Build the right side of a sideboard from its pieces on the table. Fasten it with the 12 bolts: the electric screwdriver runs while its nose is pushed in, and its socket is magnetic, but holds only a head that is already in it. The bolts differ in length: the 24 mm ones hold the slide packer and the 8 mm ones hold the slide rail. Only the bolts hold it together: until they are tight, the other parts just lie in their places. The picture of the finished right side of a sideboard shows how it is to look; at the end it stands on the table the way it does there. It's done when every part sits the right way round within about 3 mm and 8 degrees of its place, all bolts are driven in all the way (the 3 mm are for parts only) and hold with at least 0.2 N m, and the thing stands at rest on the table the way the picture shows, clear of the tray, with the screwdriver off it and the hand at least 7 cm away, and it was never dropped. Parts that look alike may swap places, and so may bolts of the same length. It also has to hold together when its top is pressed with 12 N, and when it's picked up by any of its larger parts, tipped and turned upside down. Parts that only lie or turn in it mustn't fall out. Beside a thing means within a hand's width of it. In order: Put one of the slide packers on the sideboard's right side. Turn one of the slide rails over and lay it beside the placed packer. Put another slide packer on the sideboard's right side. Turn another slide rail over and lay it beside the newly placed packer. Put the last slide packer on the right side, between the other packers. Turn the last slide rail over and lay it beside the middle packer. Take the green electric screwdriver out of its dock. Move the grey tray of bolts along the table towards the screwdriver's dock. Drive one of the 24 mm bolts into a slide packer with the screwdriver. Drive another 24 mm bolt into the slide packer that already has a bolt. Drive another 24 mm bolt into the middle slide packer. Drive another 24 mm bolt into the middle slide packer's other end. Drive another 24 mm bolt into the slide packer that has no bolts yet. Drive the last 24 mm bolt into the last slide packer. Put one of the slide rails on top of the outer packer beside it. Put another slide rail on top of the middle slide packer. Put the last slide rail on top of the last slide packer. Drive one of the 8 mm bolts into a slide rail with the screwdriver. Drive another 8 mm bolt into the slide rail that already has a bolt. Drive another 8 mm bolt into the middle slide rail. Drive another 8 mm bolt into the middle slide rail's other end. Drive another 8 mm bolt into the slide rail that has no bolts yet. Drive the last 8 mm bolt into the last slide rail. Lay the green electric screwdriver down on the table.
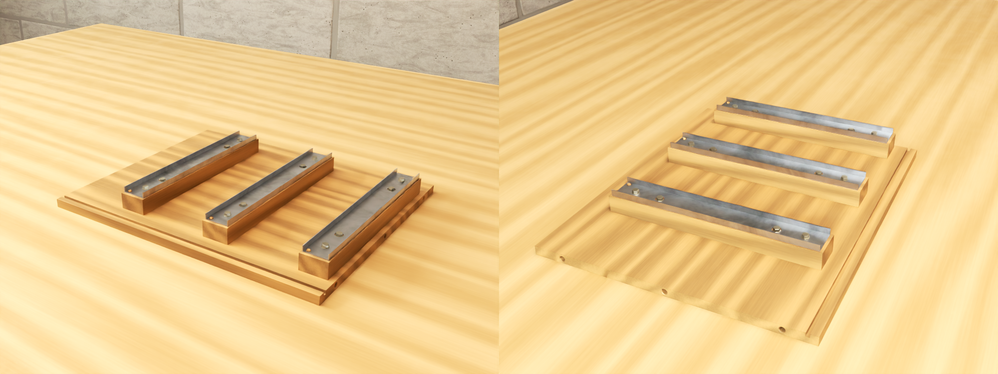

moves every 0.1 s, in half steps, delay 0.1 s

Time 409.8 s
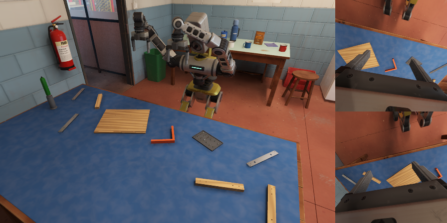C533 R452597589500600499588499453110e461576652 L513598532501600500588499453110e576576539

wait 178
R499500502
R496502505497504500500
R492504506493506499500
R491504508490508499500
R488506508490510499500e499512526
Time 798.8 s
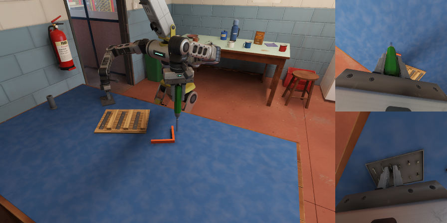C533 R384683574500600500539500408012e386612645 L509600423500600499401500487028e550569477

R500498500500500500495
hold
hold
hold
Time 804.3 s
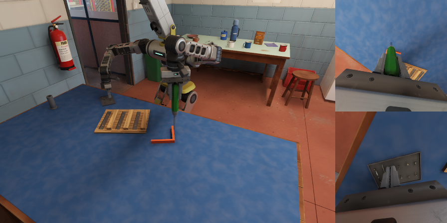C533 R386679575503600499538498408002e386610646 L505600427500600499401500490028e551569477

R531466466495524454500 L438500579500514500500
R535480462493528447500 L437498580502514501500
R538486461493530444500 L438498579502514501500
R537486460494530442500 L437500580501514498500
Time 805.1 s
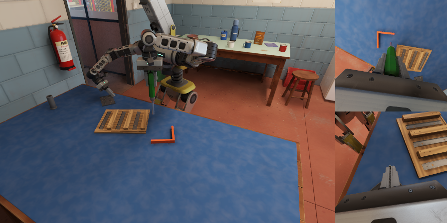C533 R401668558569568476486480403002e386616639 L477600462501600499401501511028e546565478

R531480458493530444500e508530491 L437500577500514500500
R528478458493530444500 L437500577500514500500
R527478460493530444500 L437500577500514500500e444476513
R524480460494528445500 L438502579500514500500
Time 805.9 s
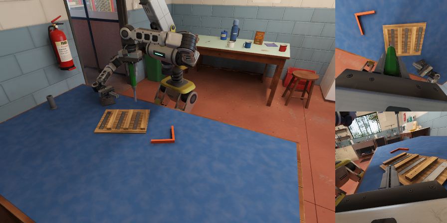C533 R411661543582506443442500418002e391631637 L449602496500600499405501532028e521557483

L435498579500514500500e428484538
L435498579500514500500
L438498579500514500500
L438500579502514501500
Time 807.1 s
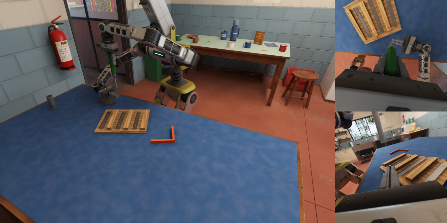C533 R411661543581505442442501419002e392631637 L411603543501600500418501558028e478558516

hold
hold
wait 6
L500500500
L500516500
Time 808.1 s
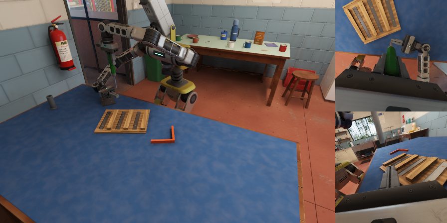C533 R411661542581505442442501419002e392631637 L411603543500600500418501558028e477558517

L503536500
L504546498500502500500
L503546497
L500530500
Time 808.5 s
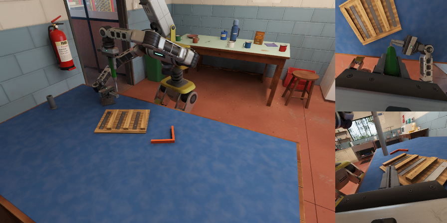C533 R411661542581505442442501419002e392631637 L411611543500600500419500558028e477560514

L502510501
hold
hold
hold
hold
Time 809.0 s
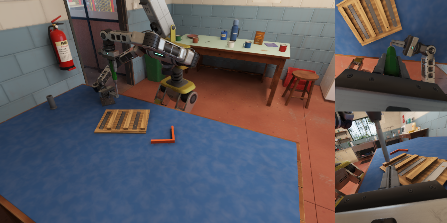C533 R411661542581505442442501419002e392631637 L411614543500600500419500558028e477562513

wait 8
L497504497499498502500
L494510495
L497510497
L500508500
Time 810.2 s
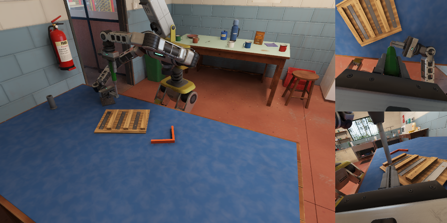C533 R411661542581505442442501419002e392631637 L411615542500600499418500558028e477562513

L500506500
L501504498
hold
L500502500
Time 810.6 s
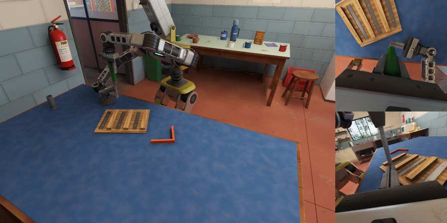C533 R411661543581505442442501419002e392631637 L411617542500600499418500558028e476563512

hold
R500496500498500499500
hold
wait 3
L502500501
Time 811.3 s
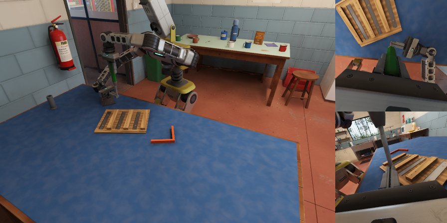C533 R411661543581505442442501419002e392631637 L411617542500600499418500558028e476563512

L499494504
R500498500 L498494506
L499500504
L500504500
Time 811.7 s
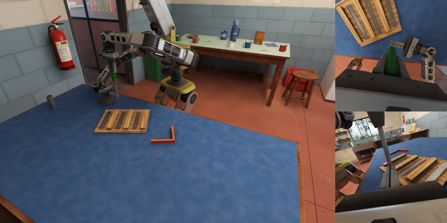C533 R411660542581504442442500419002e392631637 L410616543500600499418500558028e476563513

L497502497
L498502496
L503500500
L506500502
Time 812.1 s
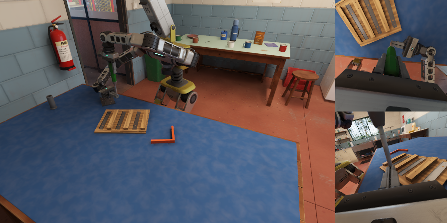C533 R411661542581505442442501419002e392632637 L410617543500600499418500558028e476563513

L500500506
L496500505
L496500499
L500500494
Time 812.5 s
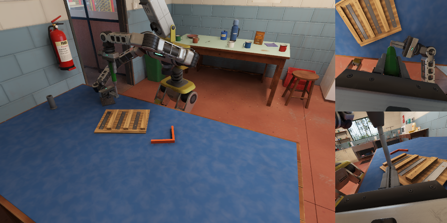C533 R411661543581505442442501419002e392632637 L410616543500600499418501558028e476563513

L504500495
L506500502
L502500507
L498500506
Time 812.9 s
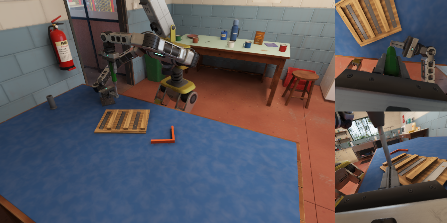C533 R411661543581505442442501419002e392632637 L411616543499600499418500558028e476563512

L493500499
L497500495
L504500495
L505500497499508502500
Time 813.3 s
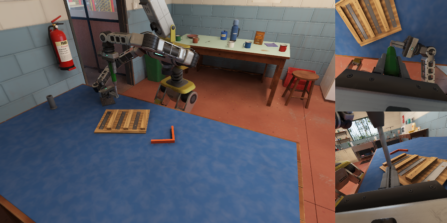C533 R411661542581505442442501419002e392632637 L410617543500600500418500558028e476563513

L502500501498522499500
L499502502498534499500
L499502502498538499500
L500502500500538500500
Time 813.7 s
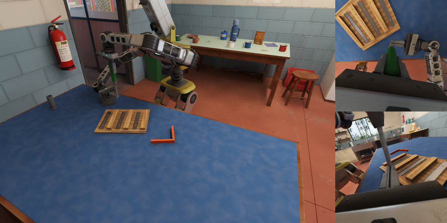C533 R411661542581505442442501419002e392632637 L410617543500600499433501574028e475564512

L500502500500538500500
L500500500500538500500
L500500500500536500500
L500500500500536500500e500498500
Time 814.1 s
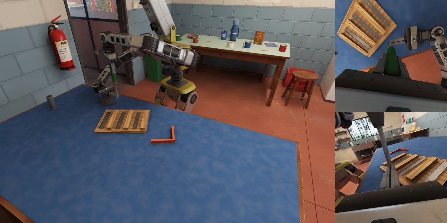C533 R411660542581505442442500419002e392632637 L410617543500600500457500590028e475566512

L502500501500538500500
L502498501499538502500
L500498500500536500500
L500498500500536500500
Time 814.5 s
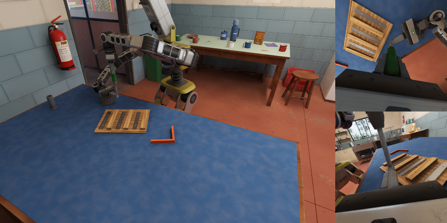C533 R411660542581505442442500419000e392631637 L411617543500600499481501598028e475565511

L499500502500538500500
L500498500500538500500
L500498500500536500500
L500498500500530500500
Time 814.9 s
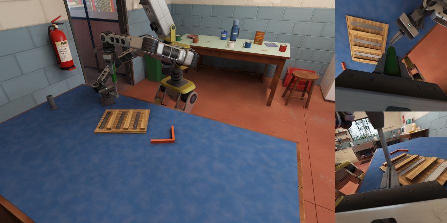C533 R411660542581505442442500419001e392631637 L410617543500600499510501600028e475567511

hold
L500500500500504500500
hold
hold
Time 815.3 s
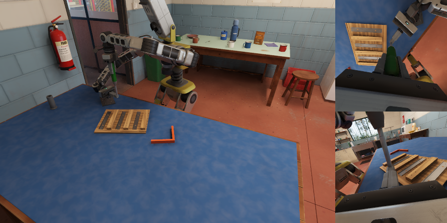C533 R411661543581505442442501419000e392631637 L410617543500600500520500598028e474568511

hold
hold
hold
hold
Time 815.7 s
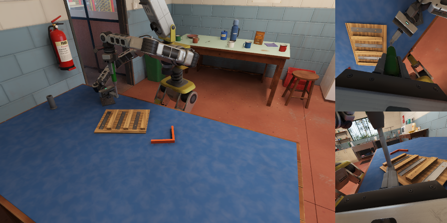C533 R411661543581505442442501419000e392631637 L410617543500600500520500598028e474568511

hold
hold
hold
hold
